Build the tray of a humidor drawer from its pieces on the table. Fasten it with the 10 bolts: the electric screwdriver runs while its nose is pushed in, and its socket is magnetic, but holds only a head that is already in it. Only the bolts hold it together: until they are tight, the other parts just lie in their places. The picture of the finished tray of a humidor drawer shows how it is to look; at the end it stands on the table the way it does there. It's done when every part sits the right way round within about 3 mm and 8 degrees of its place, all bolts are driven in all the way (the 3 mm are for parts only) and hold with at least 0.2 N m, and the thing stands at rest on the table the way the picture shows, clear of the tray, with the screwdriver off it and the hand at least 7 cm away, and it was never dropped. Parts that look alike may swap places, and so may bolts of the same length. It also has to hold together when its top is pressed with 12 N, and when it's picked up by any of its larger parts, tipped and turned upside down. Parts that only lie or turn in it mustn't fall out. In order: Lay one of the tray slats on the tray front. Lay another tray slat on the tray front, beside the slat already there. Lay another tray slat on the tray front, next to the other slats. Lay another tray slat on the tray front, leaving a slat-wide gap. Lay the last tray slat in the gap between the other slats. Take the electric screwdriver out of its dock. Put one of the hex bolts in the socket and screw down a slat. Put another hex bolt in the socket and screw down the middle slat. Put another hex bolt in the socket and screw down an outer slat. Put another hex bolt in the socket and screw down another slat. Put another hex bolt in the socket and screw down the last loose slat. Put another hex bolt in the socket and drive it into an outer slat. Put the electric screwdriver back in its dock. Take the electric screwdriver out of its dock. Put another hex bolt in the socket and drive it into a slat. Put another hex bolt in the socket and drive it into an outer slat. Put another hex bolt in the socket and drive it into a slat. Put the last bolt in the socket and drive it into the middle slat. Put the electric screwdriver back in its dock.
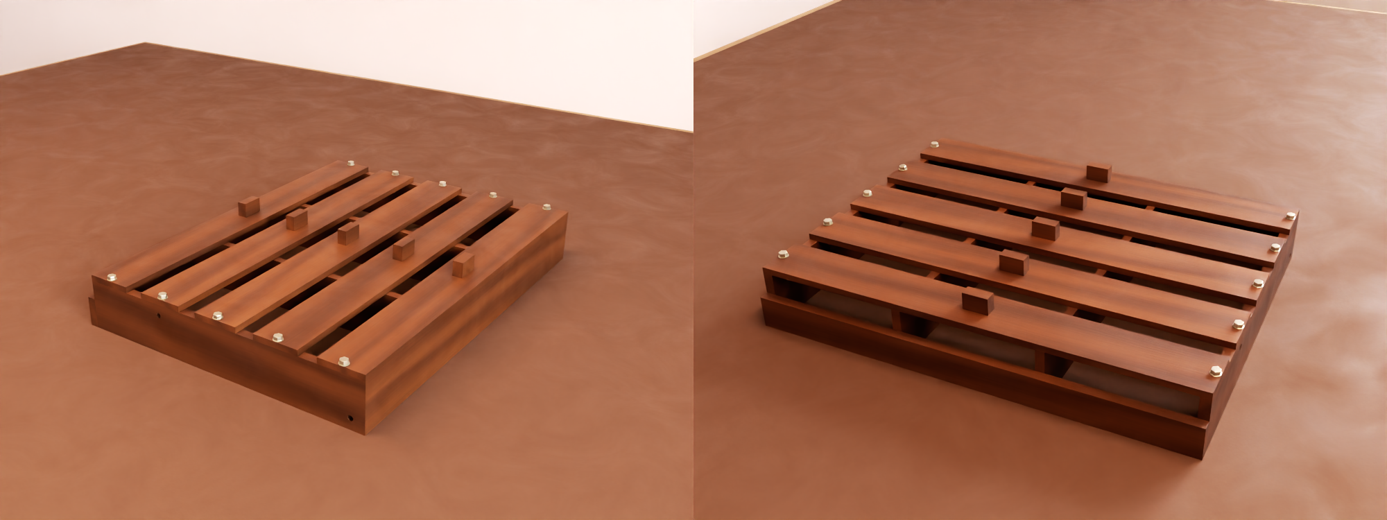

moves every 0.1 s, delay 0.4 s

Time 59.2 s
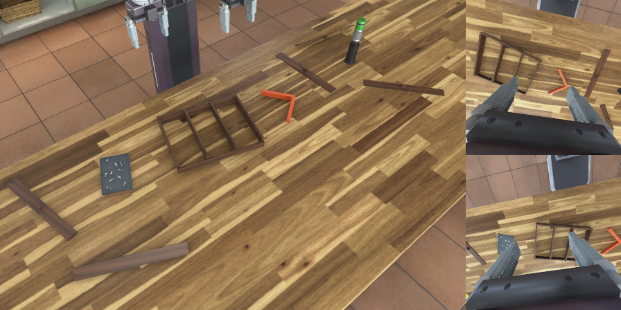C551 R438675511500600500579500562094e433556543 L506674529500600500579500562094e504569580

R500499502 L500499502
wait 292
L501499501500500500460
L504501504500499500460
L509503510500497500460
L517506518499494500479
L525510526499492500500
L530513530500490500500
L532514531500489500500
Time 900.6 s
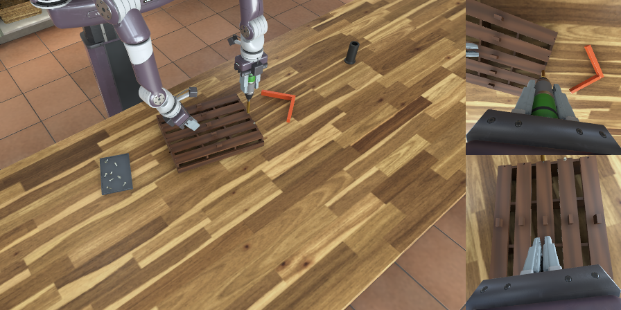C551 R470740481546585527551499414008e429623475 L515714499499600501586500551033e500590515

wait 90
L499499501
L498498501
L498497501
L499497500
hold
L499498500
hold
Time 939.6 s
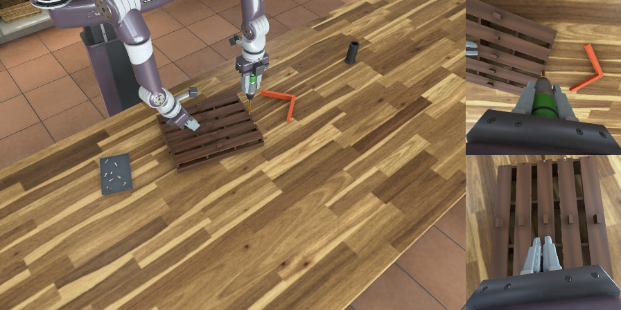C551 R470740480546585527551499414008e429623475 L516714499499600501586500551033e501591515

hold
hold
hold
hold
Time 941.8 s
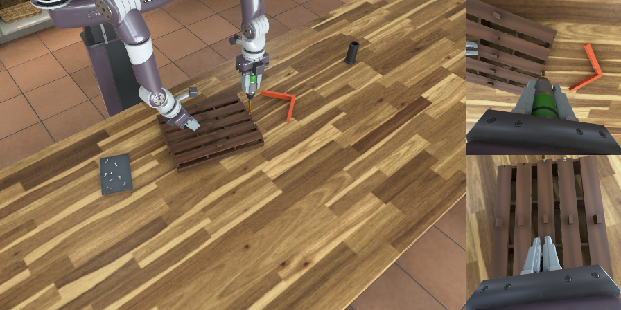C551 R470740480546585527551499414008e429623475 L516713499499600501586500551033e500590515

hold
hold
hold
hold
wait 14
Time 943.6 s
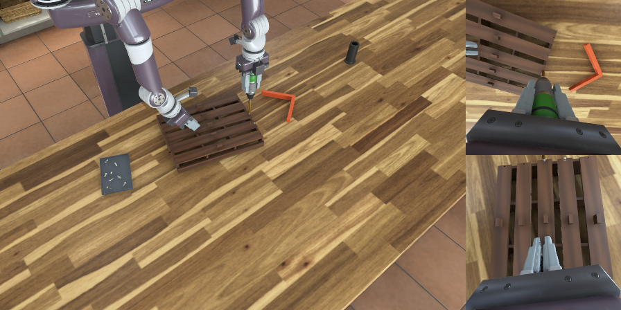C551 R470740480546585527551499414008e429623475 L516713499499600501586500551033e500590515

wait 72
L499498500
L498497500
hold
hold
L497498501
hold
L497498500
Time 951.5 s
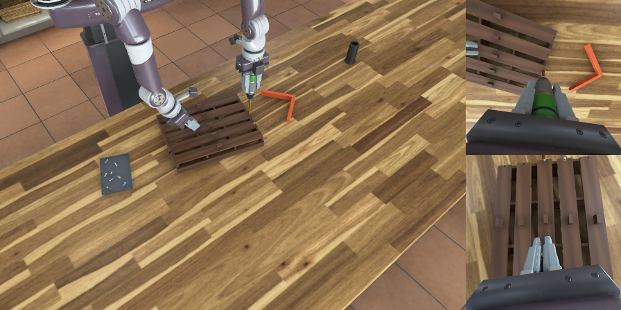C551 R470740480546585527551499414008e429623475 L516713499499600501586500551033e500590515

L497498500
hold
hold
L498498501
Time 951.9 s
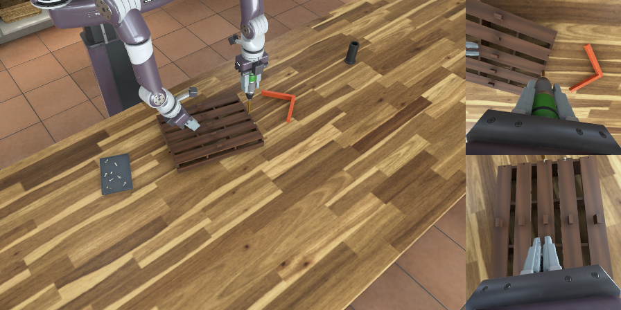C551 R470740480546585527551499414008e429623475 L516713499499600501586500551033e500590515

hold
hold
hold
hold
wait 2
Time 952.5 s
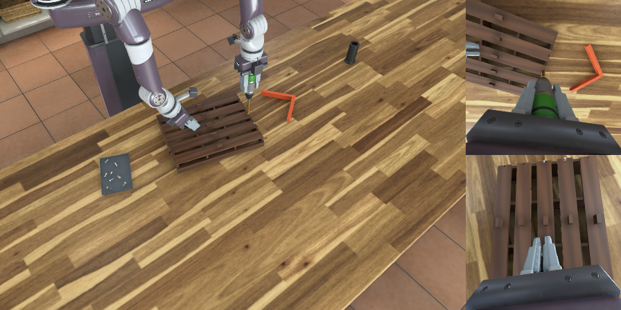C551 R470740480546585527551499414008e429623475 L515713499499600501586500551033e500590515

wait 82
R499500500 L499498500500500499500
R498501500
R498502499 L499498501
R498503499
R498503500
R498502500
hold
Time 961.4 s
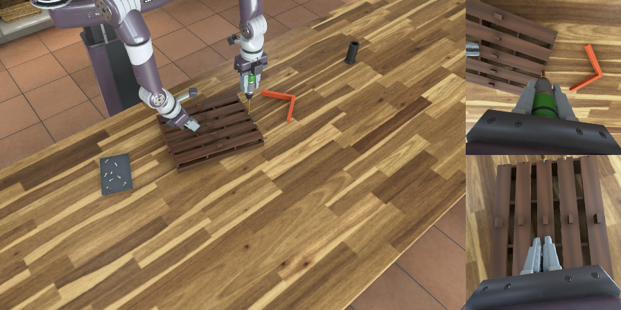C551 R470740480546585527551499414008e429624475 L515713499500600501586499551033e500590515

R498501500 L499499500
L499500500
L499500500
L499500501
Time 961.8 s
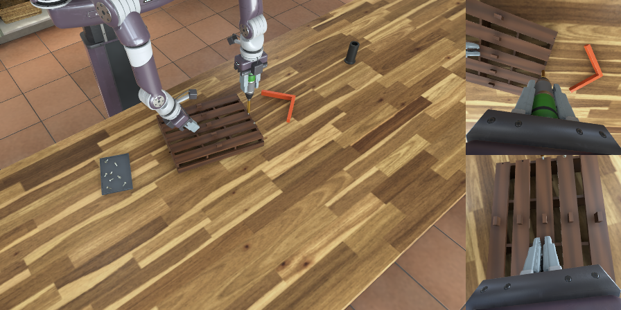C551 R469741480546585527551499414008e429625475 L515713499500600501586499551033e500590515

hold
hold
hold
hold
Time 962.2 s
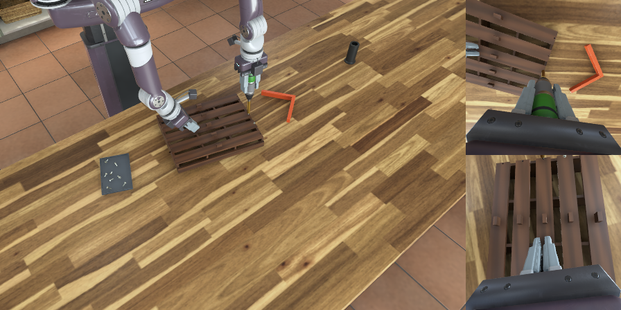C551 R469741480546585527551499414008e429625475 L515714499500600501586500551033e500590515

hold
L499499500
hold
hold
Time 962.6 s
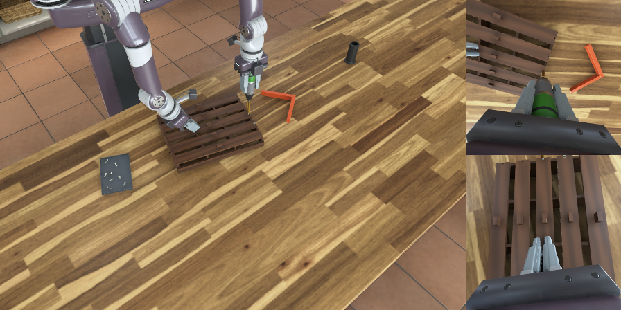C551 R469741480546584527551499414008e429625475 L515714499500600501586500551033e500590515

hold
hold
hold
hold
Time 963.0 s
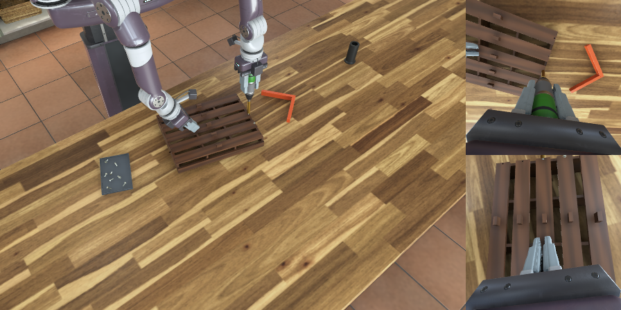C551 R469741480546584527551499414008e429625475 L515714499500600501586500551033e500590515

hold
hold
hold
hold
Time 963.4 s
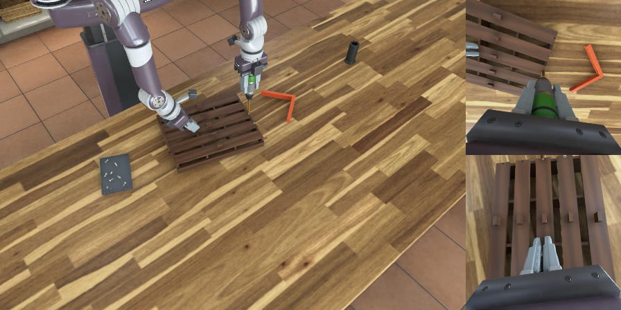C551 R469741480546584527551499414008e429625475 L515714499500600501586500551033e500590515

hold
hold
hold
hold
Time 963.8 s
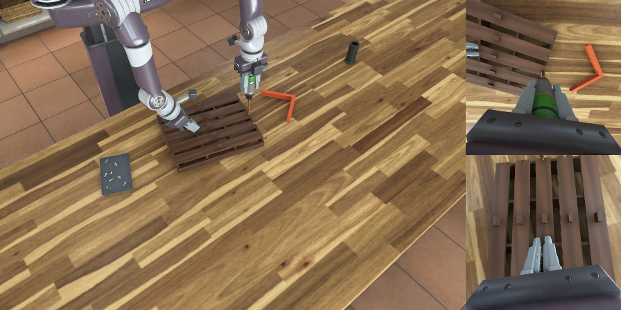C551 R469741480546584527551499414008e429625475 L515714499500600501586500551033e500590515

hold
hold
hold
hold
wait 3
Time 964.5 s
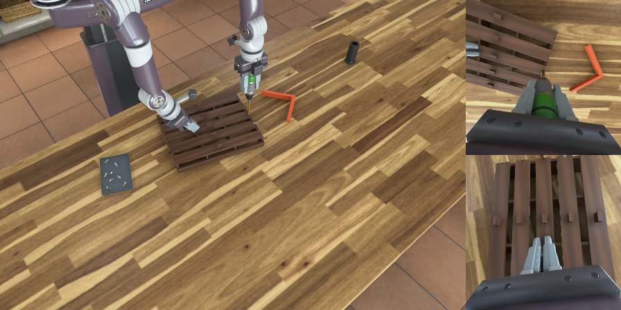C551 R469741480546584527551499414008e429625475 L515714499500600501586500551033e500590515

hold
hold
hold
hold
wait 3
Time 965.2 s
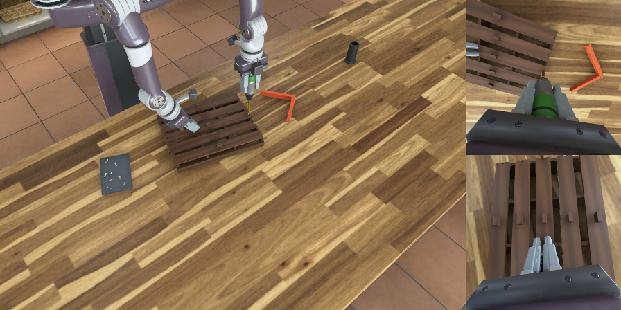C551 R469741480546584527551499414008e429625475 L515714499500600501586500551033e500590515

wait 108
L499501500
L499503500
L499503501
hold
hold
hold
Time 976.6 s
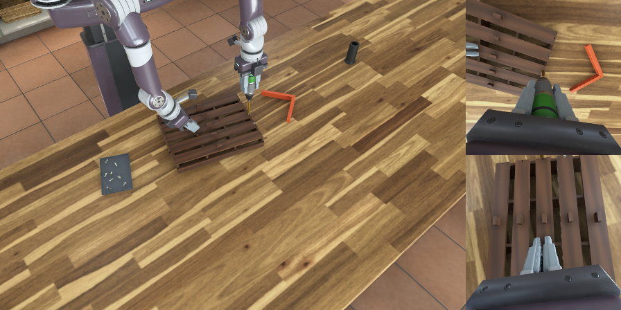C551 R469741480546584527551499414008e429625475 L515714499500600501586499551033e500591515

L499502500
hold
hold
L500502501
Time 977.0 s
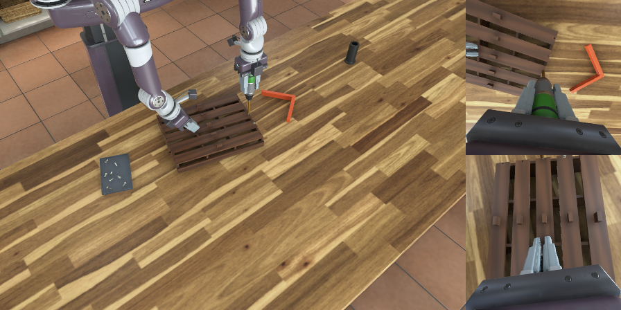C551 R469741480546584527551499414008e429625475 L515715499500600501586500551033e500591515

hold
L500502501
hold
L499502501
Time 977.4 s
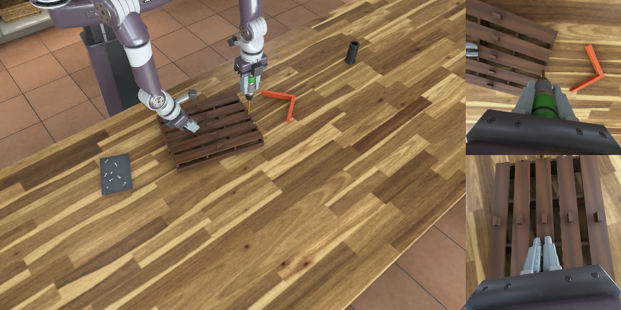C551 R469741480546584527551499414008e429625474 L515715499500600501586499551033e500591515

L499503501
R500499500500500500500 L500498500
L500498501
L499500501
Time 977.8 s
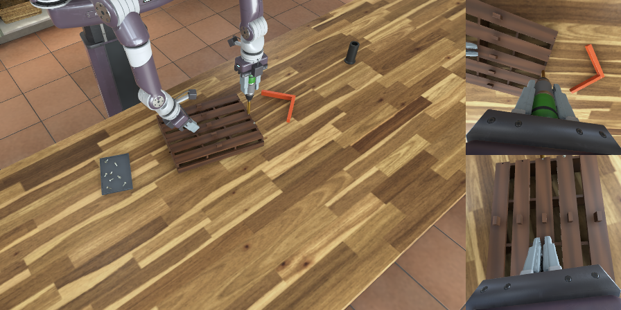C551 R469741480546584527551499414008e429625474 L516715499500600501586500551033e501591515

R499499501
hold
hold
hold
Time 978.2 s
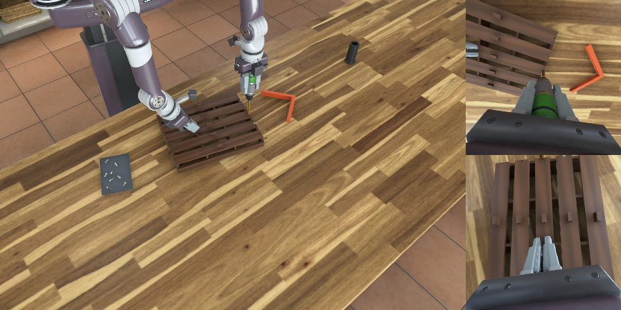C551 R469741480546585527551499414008e429625474 L516715499500600501586500551033e500591515

hold
hold
hold
hold
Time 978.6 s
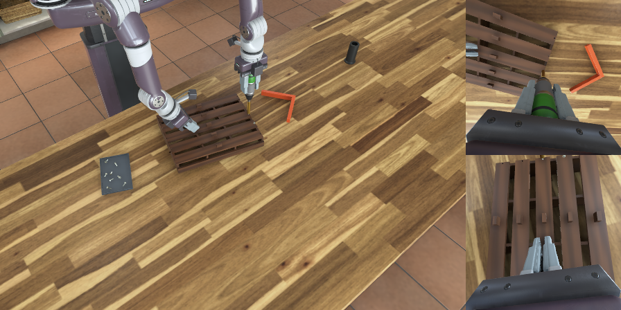C551 R469741480546585527551499414008e429625474 L516714499500600501586500551033e500591515

hold
hold
hold
hold
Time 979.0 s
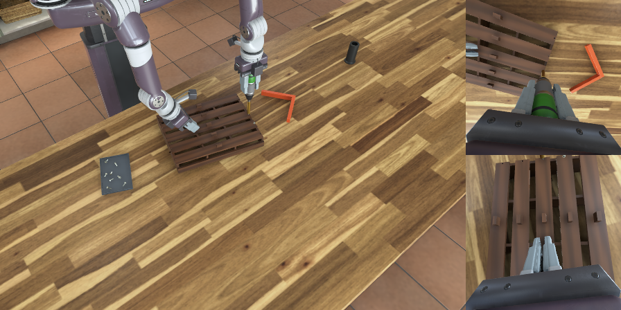C551 R469741480546585527551499414008e429625474 L516714499500600501586500551033e500591515

R499500501
R499501501
R499503501 L499498501
R498504501500500501500
